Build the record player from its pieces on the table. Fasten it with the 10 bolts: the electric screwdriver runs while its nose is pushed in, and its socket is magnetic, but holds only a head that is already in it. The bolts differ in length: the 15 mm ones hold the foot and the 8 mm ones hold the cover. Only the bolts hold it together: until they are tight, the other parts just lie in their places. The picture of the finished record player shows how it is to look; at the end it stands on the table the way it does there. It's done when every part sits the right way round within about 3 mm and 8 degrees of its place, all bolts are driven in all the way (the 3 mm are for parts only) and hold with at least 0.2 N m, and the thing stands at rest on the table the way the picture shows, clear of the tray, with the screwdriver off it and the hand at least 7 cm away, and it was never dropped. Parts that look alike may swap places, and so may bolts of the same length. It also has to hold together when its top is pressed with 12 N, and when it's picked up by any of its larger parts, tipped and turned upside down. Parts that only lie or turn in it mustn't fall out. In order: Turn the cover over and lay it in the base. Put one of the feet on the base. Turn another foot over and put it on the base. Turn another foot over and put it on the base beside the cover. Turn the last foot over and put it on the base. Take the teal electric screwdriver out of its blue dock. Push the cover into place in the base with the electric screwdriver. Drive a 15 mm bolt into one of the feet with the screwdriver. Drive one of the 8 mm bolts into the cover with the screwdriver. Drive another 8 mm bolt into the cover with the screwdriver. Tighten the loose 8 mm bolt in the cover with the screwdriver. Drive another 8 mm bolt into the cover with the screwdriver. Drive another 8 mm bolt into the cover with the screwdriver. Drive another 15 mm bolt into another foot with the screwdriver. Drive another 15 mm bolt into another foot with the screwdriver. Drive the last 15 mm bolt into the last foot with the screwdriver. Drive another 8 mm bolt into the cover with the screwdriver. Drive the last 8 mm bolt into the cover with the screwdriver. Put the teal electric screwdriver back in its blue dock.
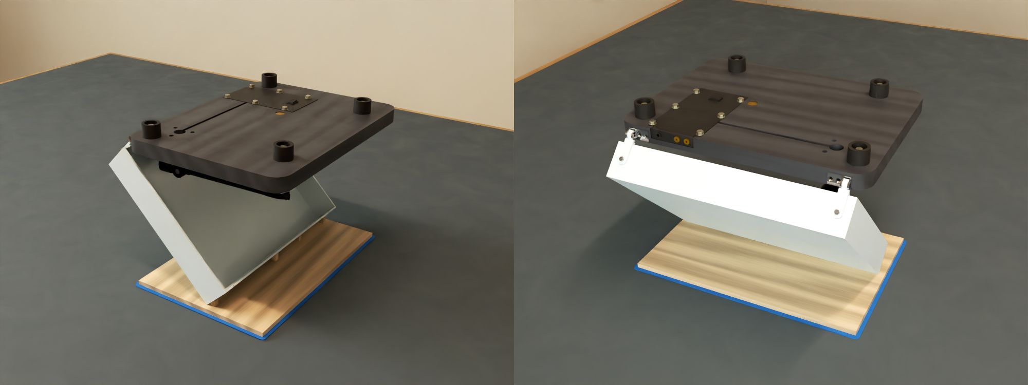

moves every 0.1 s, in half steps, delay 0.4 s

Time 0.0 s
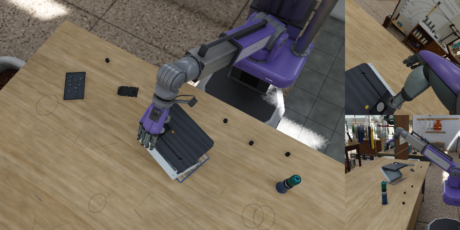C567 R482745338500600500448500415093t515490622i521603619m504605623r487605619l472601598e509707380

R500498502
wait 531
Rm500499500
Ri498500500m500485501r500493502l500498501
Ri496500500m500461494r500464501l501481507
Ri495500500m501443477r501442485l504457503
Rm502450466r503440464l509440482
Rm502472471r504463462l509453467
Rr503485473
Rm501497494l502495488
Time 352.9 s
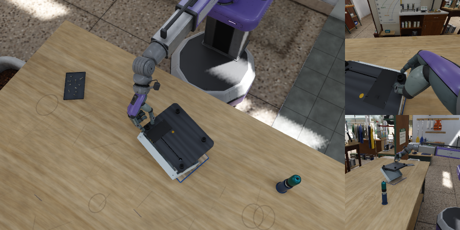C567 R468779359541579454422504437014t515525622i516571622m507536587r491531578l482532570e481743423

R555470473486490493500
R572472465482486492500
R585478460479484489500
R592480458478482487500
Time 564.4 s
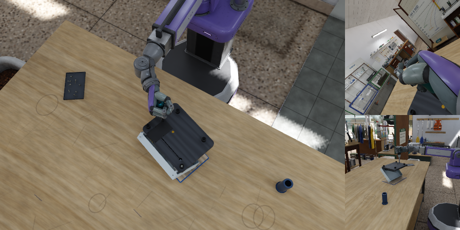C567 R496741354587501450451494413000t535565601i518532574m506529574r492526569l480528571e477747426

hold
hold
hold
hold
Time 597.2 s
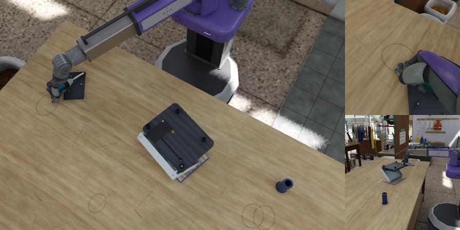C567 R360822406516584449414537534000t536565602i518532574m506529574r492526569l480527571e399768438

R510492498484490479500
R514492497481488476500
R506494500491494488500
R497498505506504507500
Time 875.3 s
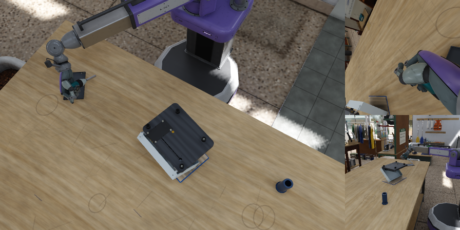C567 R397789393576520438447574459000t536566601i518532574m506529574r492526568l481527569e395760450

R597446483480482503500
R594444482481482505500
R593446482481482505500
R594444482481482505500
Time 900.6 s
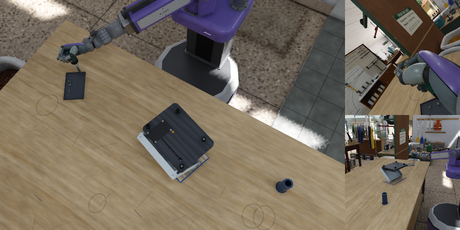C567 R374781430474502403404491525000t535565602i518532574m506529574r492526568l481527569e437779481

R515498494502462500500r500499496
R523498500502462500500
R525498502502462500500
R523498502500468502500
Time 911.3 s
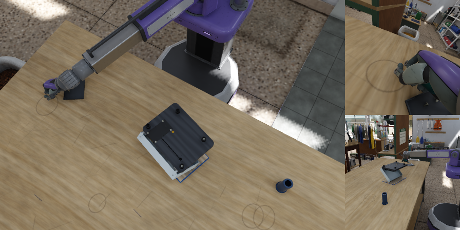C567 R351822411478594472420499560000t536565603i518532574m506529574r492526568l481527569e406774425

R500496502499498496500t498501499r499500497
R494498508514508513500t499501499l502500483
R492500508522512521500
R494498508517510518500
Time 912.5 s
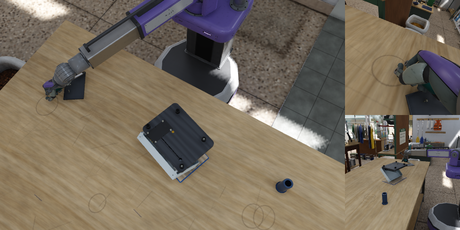C567 R353822408492592462417515554000t536565602i518532574m506529574r491526568l481528569e402770430

R491486490l501499483
R496490493r500500496
hold
hold
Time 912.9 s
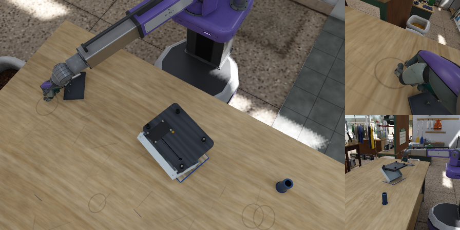C567 R351820407492592461417515554000t536565602i518532574m506529574r492526568l481528569e401769429

hold
Rl502500483
R500496502
hold
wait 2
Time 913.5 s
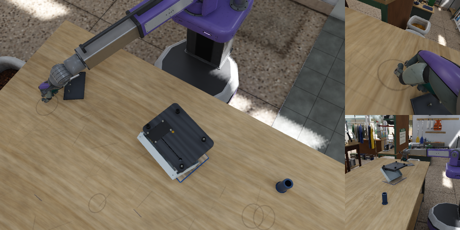C567 R350819405492592461417515554000t536565602i518532574m506529574r492526568l481527569e399768427

hold
hold
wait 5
Rr499500497
hold
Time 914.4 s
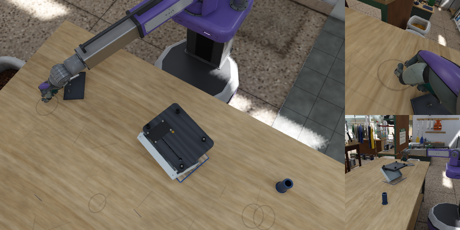C567 R350819405492592461417515554000t536565602i518532574m506529574r492526568l481528569e399768427

hold
hold
hold
hold
hold
hold
hold
Rr500500496
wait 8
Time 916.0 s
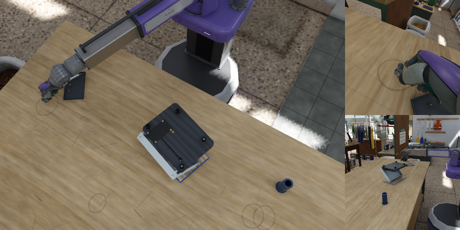C567 R350819405492592461417515554000t536565602i518532574m506529574r492526568l481527569e399768427

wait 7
Rr500499497
hold
hold
hold
Rr500500496
hold
hold
hold
hold
R502494501
R502490501r500501497
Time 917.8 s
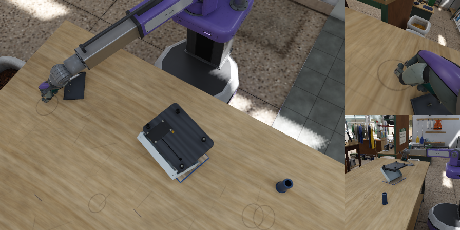C567 R350819405492592461417515554000t536565602i518532574m506529574r492526568l481527569e399768427

R509486502500498498500
R518478499500496498500
R530472496497492497500
R543462491495488495500
R557458488490484494500
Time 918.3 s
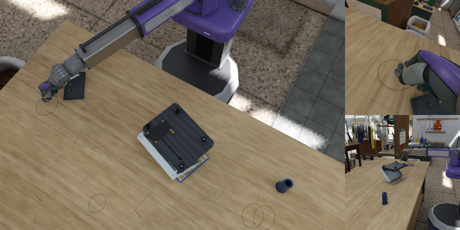C567 R350818405492592461417515554000t536565602i518532574m506529574r492526568l481527569e399767427

R572452484488480493500
R582448483485476491500
R590446481485474491500
R592446480485472491500r499500496
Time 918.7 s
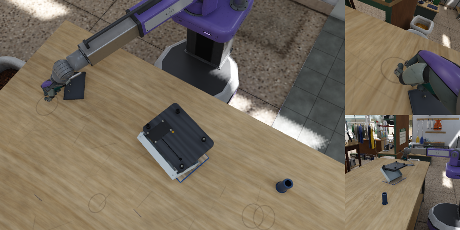C567 R357813404496591458414519548000t536565602i518532574m506529574r492526568l481528569e404763429

R594444480483472492500
R596444479483470490500
R594446480483470490500
R594448480483470490500
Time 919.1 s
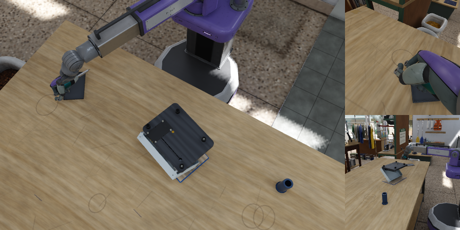C567 R374803399507586449409526531000t536565602i518532574m506529574r492526568l481528569e415755434

R594446480481470490500r500500496
R596446479481468490500
R594448480481470490500
R596450479481468490500
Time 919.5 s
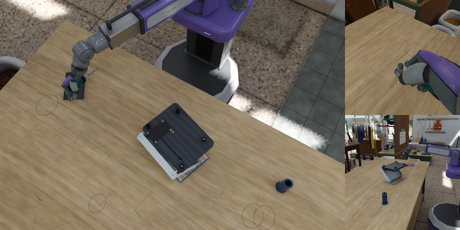C567 R393793394522578442406534510000t536565602i518532574m506529574r491526568l481527569e427748439

R592448480481468490500
R591446483479468489500
R594446482479468489500
R595448484479468489500
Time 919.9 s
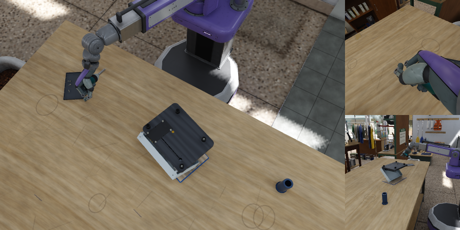C567 R413783390539569438409538486000t536565602i518532574m506529574r492526568l481527569e437743443

R595446484479468489500
R595446486477468489500
R595448484477466489500
R591448485477466489500
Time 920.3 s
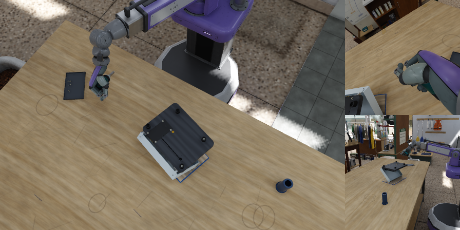C567 R432772385555557439417540461000t536565602i518532574m506529574r492526568l481527569e445739446

R591448485475468490500
R589448485475468490500
R591450485475468490500
R591450483475468490500
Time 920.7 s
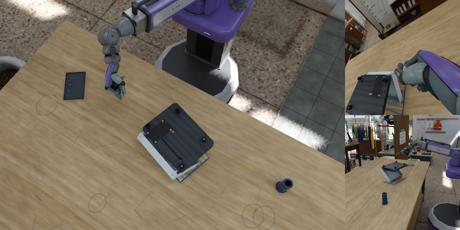C567 R452762382571544445430537438000t536565602i518532574m506529574r492526568l481527569e452737447

R587450486475468490500
R586452488477468489500
R587452486477470489500
R589452485475470490500
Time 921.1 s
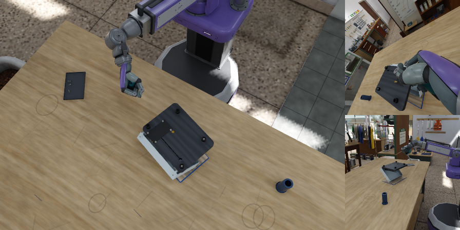C567 R470752379585530456448528419000t536565602i518532574m506529574r492526568l481527569e458736444

R590450487475468490500
R584454489475470490500
R578460488477472489500
R569468488479476491500
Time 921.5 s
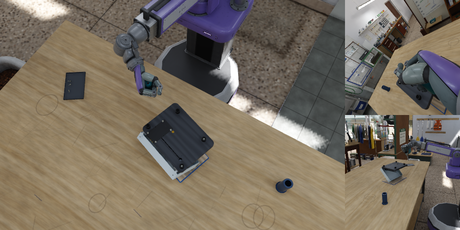C567 R489742376594518470468516407000t536565602i518532574m506529574r492526568l481527569e464736439

R555476490482480492500
R542486493486484493500
R528496497491488496500
R518500499495494497500
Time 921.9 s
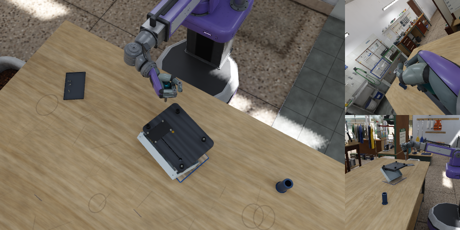C567 R506733374599508488488501401000t536565602i518532574m506529574r492526568l481527569e471737431

R508502500
R502502501498498500500
hold
hold
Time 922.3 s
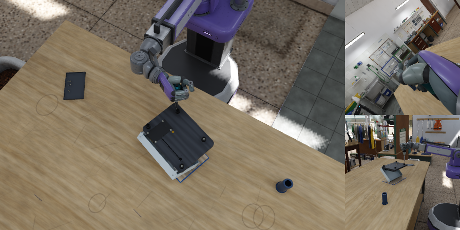C567 R514731373600503497498493400000t536565602i518532574m506529574r492526568l481527569e475739424

hold
hold
Rr500499497
hold
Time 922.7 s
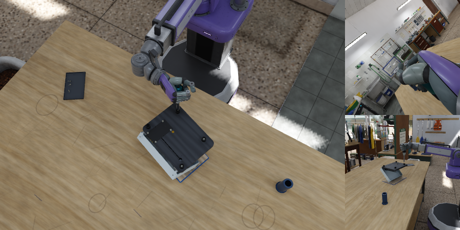C567 R515732372600502498499491400000t536565602i518532574m506529574r492526568l481527569e476740423

hold
hold
Rr500500496
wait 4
Rr500501497
hold
hold
hold
Rr500500496
hold
hold
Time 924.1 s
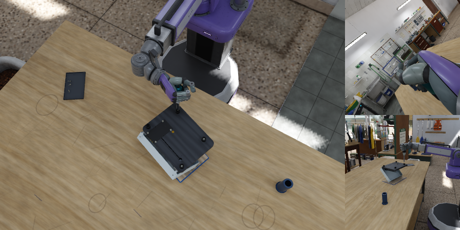C567 R515732372600502498499492400000t536565602i518532574m506529574r492526568l481527569e476740423

R497500505
hold
R497500505
hold
R499500504l501499483
R499502504
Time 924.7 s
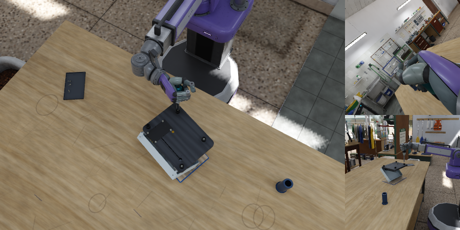C567 R515732372600502498499492400000t536565602i518532574m506529574r492526568l481527569e476740423

R499504502
R499506502l502500483
R499504502
R499504502
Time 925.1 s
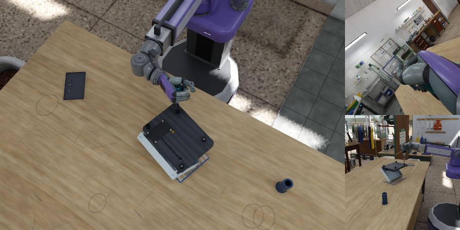C567 R514733373600502498499492400000t536565602i518532574m506529574r492526568l481527569e476741424

R499504502
hold
R501500504r499500497
hold
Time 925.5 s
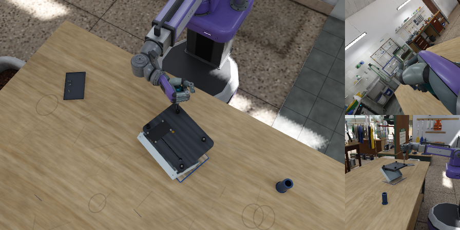C567 R514734373600502498499492400000t536565602i518532574m506529574r492526568l481527569e476742424

hold
hold
Rl502500483
hold
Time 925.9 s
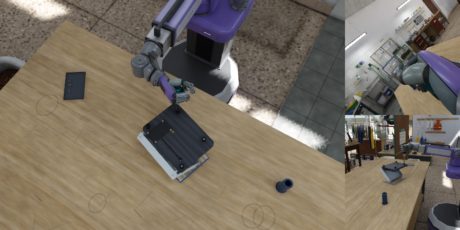C567 R514735373600502498499492400000t536565602i518532574m506529574r492526568l481527569e476743424

hold
hold
Rr500500496
hold
hold
R499498502
hold
hold
R499496502r500500497
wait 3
R500498500
hold
hold
R499500502
R499502502r501500496
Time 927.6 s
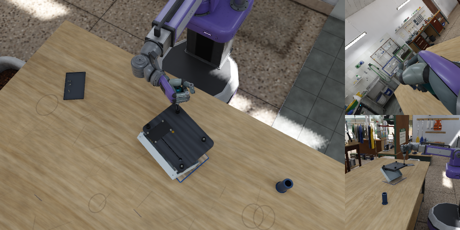C567 R514735373600502498499492400000t536565602i518532574m506529574r492526568l481527569e476743424

R499502502
R500502502
R500504502l502500483
Rr500500497
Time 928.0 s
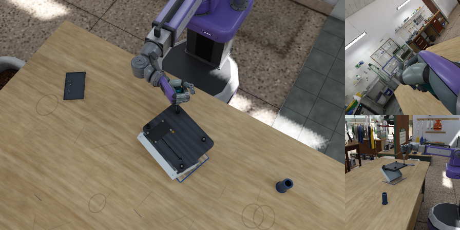C567 R514736372600502498499492400000t536565602i518532574m506529574r492526568l481527569e476743423

Rr499500497
hold
hold
hold
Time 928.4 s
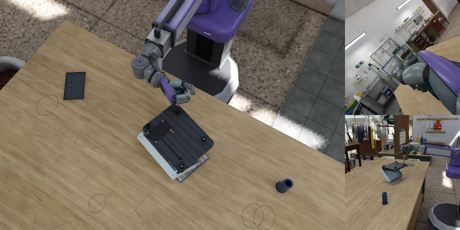C567 R514737372600502498499491400000t536565602i518532574m506529574r492526568l481527569e476744423

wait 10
Rl502500484
hold
hold
R499494502
R499492502l501500484
hold
R499494504
hold
hold
